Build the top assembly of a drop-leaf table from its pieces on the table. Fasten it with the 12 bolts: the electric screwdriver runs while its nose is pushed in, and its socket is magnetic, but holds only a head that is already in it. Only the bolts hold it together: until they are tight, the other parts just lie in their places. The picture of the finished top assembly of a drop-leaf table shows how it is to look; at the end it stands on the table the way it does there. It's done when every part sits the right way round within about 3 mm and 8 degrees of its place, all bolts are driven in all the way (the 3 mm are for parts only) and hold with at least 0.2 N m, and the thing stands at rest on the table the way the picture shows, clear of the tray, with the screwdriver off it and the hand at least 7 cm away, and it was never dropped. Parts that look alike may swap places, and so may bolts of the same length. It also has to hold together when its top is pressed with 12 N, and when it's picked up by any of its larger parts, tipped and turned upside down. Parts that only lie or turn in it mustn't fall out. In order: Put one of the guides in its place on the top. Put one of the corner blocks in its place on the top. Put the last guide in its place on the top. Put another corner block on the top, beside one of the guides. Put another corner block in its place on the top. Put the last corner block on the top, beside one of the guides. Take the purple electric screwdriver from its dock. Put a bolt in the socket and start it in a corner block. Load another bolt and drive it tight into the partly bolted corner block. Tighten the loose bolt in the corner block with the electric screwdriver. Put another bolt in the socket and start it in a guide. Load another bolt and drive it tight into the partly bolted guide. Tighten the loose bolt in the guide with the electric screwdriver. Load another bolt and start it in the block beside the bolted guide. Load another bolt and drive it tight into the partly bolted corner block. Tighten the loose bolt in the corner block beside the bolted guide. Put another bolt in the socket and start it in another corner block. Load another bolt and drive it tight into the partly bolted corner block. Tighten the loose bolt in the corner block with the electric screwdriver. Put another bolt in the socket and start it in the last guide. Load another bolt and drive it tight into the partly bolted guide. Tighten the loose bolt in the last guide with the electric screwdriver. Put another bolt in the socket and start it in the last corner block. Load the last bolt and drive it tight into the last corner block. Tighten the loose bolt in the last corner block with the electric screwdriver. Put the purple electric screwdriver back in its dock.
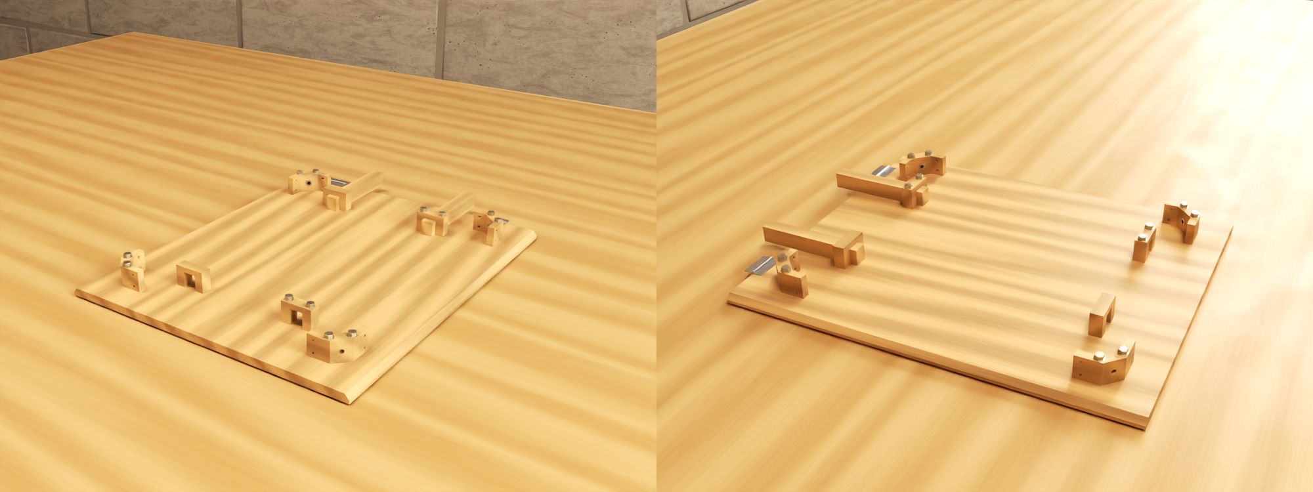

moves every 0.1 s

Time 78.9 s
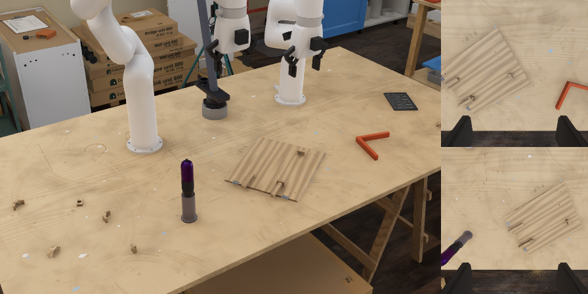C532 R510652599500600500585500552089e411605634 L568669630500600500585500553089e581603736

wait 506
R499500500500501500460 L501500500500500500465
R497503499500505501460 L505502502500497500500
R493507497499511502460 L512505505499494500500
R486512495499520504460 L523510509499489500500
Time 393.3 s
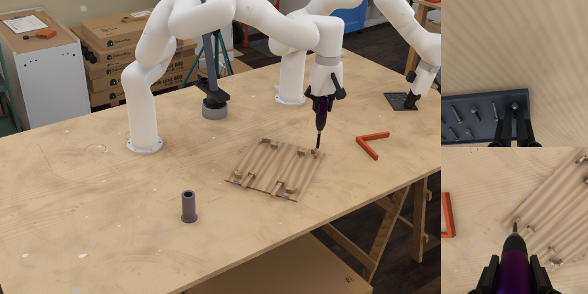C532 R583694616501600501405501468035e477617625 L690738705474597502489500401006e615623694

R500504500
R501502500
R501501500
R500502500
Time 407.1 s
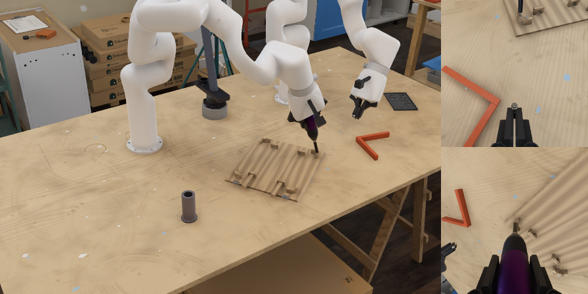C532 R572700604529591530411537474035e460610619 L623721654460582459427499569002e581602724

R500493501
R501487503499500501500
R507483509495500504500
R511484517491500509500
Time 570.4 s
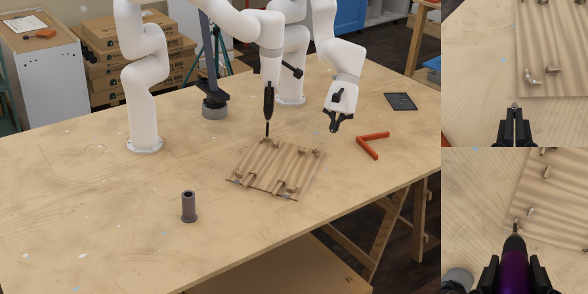C532 R543697642501600501488501401035e441602645 L598722630473582450412500548002e575602722

hold
hold
hold
L501500500
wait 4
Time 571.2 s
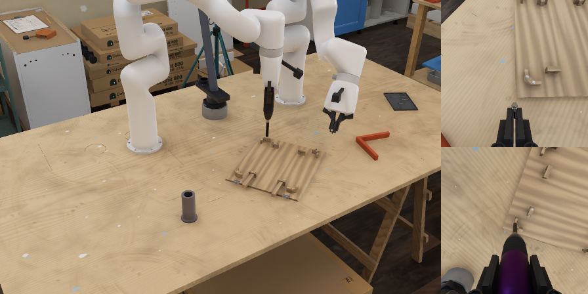C532 R543697642501600501488501401035e441602645 L598721630472582450412499548002e575602722

hold
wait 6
R499501498501500500500
R497501494504500498500
R494501489509500496500
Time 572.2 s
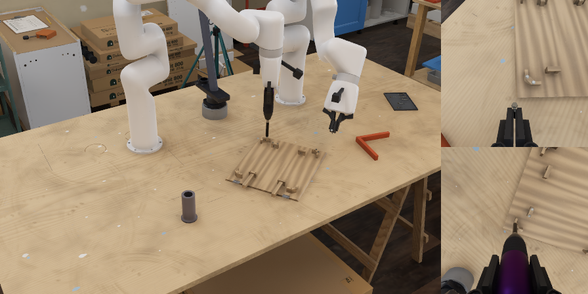C532 R542697641502600503488503401035e440602645 L598721630472582450412499548002e575602722

R491503483513500494500
R490504480514500493500e489500508
R489505479515500492500
R489506480514500493500
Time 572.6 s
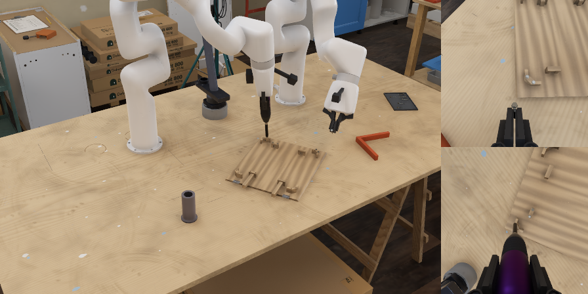C532 R538698634512597523490524403035e435602648 L598721630472582450412499548002e575602722

R491506482512501494500
R493506486509500496500
R495504491505500497500
R497502495
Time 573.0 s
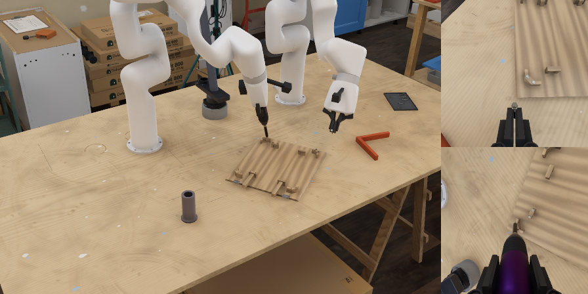C532 R535700628520591537492540409035e435602647 L598722630472582450412499548002e575602722

R499499498
R500497499
R500495499499500501500
R501494500
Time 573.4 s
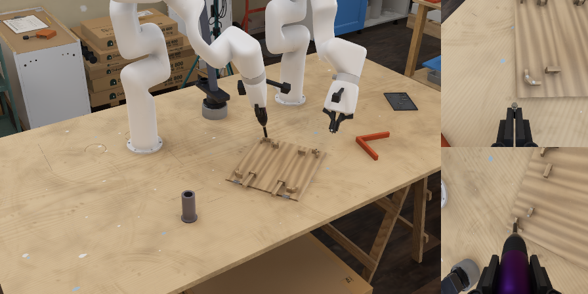C532 R534700628520591537491539408035e434602647 L598722630472582450412499548002e575602722

hold
hold
hold
hold
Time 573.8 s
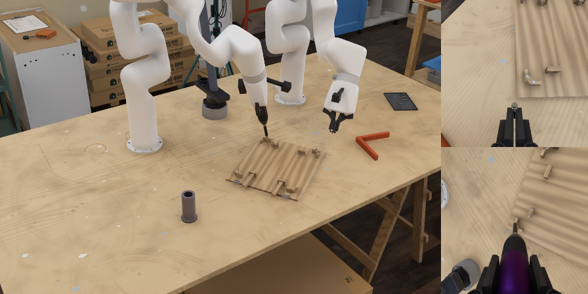C532 R535699627520591537492539408035e434602647 L598722630472582450412499548002e575602722

hold
hold
hold
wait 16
R500498500 L499500499
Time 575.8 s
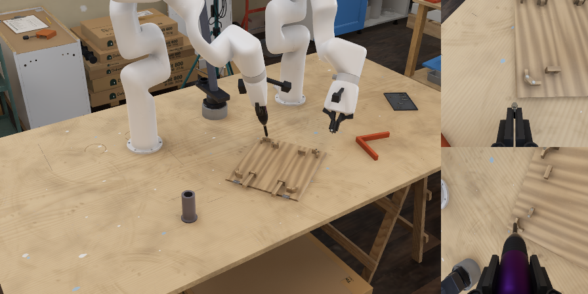C532 R535699627520591537492539408035e434602647 L598722630472582450412499548002e575602722

R500492500 L496500496
R502485498 L492501492
R511478488502500499500 L486501485
R522477478504500499500 L480502479
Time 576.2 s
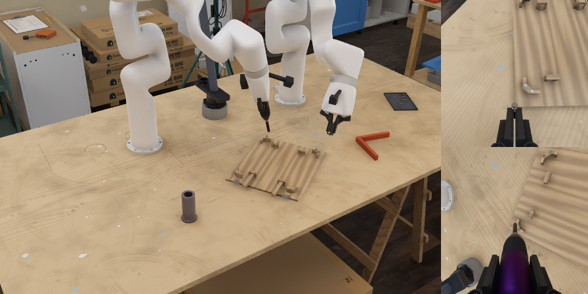C532 R537693624521590538492540409035e434602647 L594722626472582450412499548002e575602720

R532479468505500498500 L477504476
R536485465505500498500 L480504478
R539489461505501497500 L486500484
R539491462505500497500 L493495491
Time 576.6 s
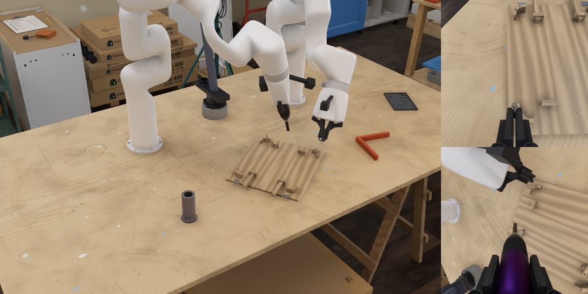C532 R552687610523587544493547412035e446603633 L586722618472582450412499548002e576603714

R539492462505500497500
R540492462505501497500
R537492466505501497500
R533493472504500497500
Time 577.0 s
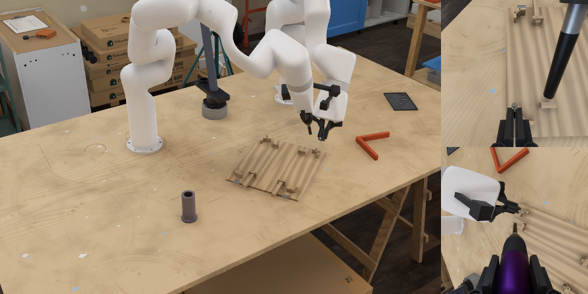C532 R567684595526583550494553415035e459610617 L586722618472582450412500548002e576603714

R522499483503500498500 L500500500
R512505496
R506504502
R502500502500500499500
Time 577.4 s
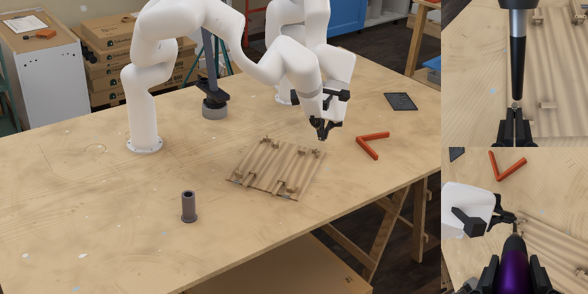C532 R572685592527582551495554416035e465614612 L586722618472582450412499548002e576603714

hold
hold
R500499500
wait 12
L500499500
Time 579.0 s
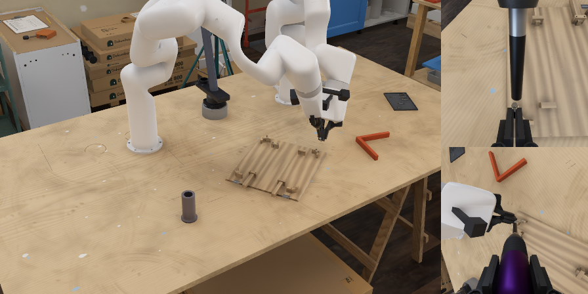C532 R572685592527581551495554416035e464614612 L586722618472582450412499548002e576603714

L499498499
L498497498
L498497498
L499496498
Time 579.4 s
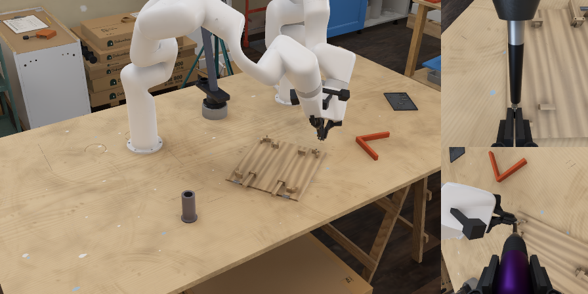C532 R572685592527581551495554416035e464614612 L585721617472582450412499548002e575603715

L499496499
L499496499
L499498499
L499499499
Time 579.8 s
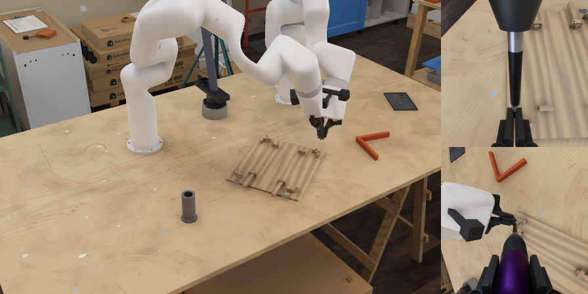C532 R572685592527581551495554416035e464614612 L585720617472582450412499548002e575602716

L499498499
hold
L500498500
L500499500
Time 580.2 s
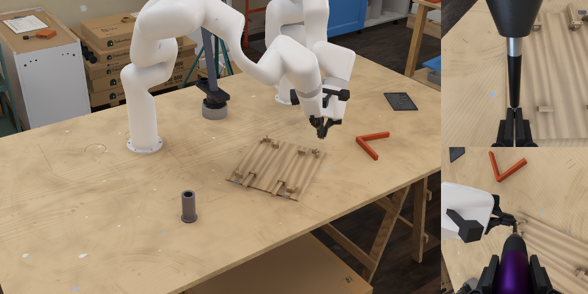C532 R572685592527581551495554416035e464614612 L585719616472582450412499548002e575602716

L500498499
L499498499
L499498498
L499498498
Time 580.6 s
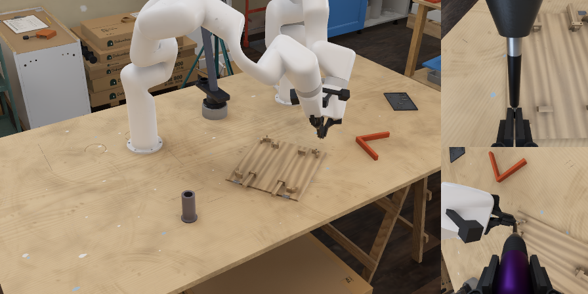C532 R572685592527582551495554416035e464614612 L585718616472582450412499548002e575602717

hold
hold
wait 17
L500500500
hold
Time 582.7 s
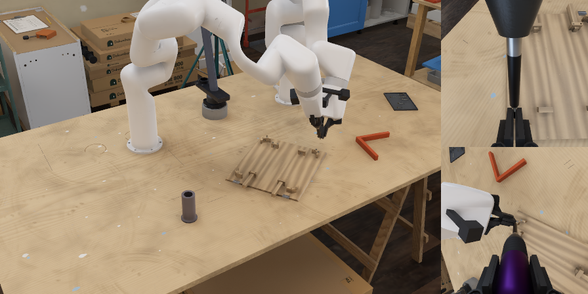C532 R572685592527582551495554416035e464614612 L585718616472582450412499548002e575602716

hold
L500500499
hold
hold
L500500499
